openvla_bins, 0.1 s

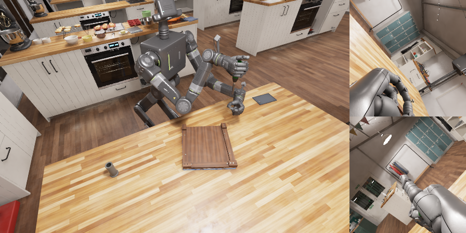R 362 -243 780, 98 9 -17, -18 67 -72, 0, tips 66 95 80, 22 42 71, 5 42 72, -11 39 71, -29 45 75. L 321 -43 988, -88 26 -39, -47 -58 66, 0, tips 19 -41 105, 20 -53 107, 7 -45 63, -10 -43 56, -22 -42 51. Base. Camera 850, -7 -72 -69

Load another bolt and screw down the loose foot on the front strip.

128 128 128 128 128 128 0 128 128 128 128 128 128 128 128 128 128 128 128 128 128 128 128 128 128 127 127 128 1 128 128 128 128 128 128 128 128 128 128 128 128 128 128 128 128 128 128
